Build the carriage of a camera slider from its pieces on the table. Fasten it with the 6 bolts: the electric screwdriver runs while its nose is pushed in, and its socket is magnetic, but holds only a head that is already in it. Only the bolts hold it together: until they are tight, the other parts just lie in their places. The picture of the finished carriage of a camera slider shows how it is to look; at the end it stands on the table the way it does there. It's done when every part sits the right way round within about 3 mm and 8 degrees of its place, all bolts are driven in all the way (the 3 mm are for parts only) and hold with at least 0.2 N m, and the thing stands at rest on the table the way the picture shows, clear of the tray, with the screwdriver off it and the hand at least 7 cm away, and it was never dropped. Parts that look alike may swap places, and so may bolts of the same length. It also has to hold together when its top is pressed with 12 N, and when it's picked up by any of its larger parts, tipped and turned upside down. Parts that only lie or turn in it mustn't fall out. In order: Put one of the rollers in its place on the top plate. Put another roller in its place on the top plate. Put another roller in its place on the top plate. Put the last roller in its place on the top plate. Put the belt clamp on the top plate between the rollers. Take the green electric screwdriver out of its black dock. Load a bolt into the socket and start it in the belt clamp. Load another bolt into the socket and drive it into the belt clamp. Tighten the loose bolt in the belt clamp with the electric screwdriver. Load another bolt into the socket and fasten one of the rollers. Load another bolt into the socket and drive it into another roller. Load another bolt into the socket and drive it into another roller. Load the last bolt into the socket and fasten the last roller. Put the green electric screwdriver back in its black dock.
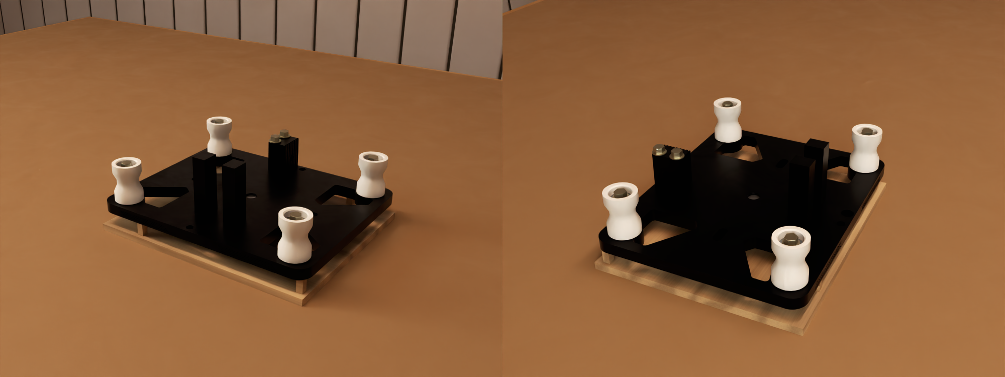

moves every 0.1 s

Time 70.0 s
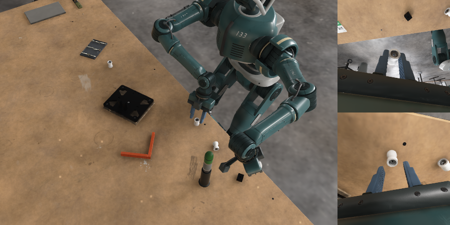C552 R530803479485596476582499443042e489727545 L569753391536591521476487596023e607704428

L458500536509505514500e496498501
L457500536509506515500
L457499535509506515500
L457499535508506515500
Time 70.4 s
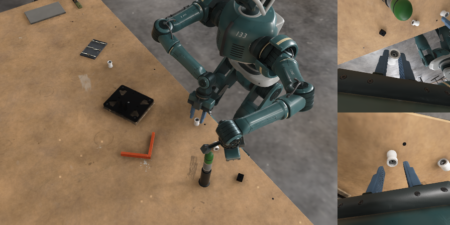C552 R530803479485596476582498443042e489727545 L551753407519593531490470595023e605704428

L457500535507506516500
L457500535507506516500e493501501
L457501534507506516500
L457502534506505516500
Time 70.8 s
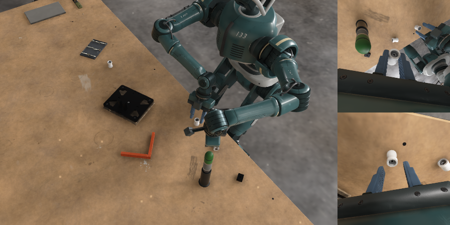C552 R530803479485596476582498443042e489727545 L532752422502592539506461592023e601705428

L458502535505505517500
L458501534504505517500
L457499534504506517500e489503501
L456498535504505517500
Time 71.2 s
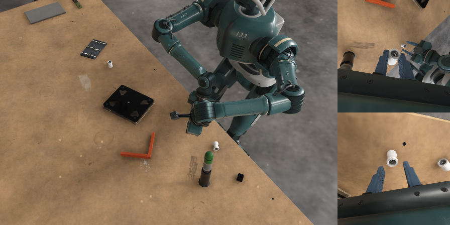C552 R530803479485596476582499443042e489727545 L514752437484587546524458588023e596707428

L456498536503505518500
L457500536502505518500
L457501535502505518500e483506503
L456500534502504518500
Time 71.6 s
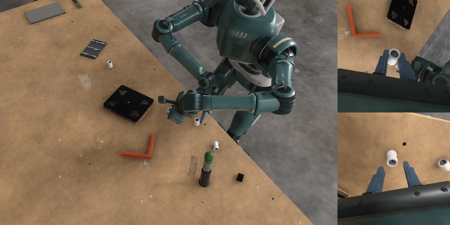C552 R530803479485596476582499443042e489727545 L495752452467579551541463584023e589709429

L456498533501504518500
L456498533500503518500
L456498533500503519500
L458499533500503519500
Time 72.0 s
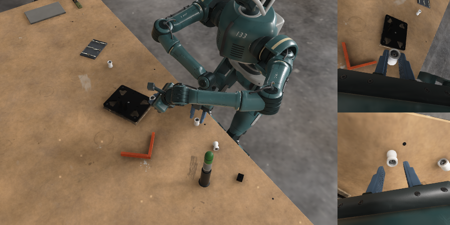C552 R530803479485596476582499443042e489727545 L477750467451568554554475580023e580713432

L459499533499502518500e477509509
L460502532499502517500
L463506529498501516500
L470515522499501513500
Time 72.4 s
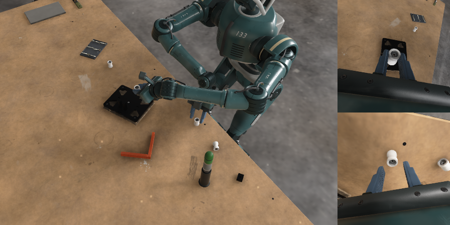C552 R530803479485596476582499443042e489727545 L460751481438555555561490579023e570718436

L479523515499500510500
L488535508499500506500
L494542504
L498548501500500501500
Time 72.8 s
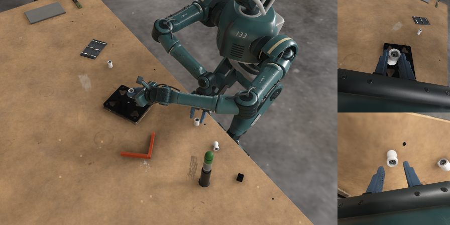C552 R530803479485596476582499443042e489727545 L454764485433550555562496578023e565728438

L500550500
L501548500
L501542501e498524505
L500535501
